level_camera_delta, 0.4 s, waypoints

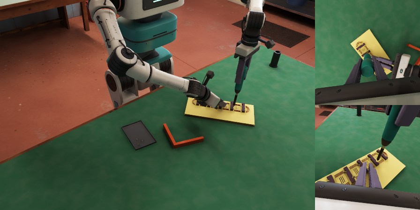R 310 813 1015, 64 64 44, 56 1 -83, 9. L 364 668 1007, -1 100 0, -65 -1 -76, 35. Base. Camera 854, 1 63 78, 100 -1 0

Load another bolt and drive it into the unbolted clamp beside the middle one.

R499504500499500501501 L502506500500500500490
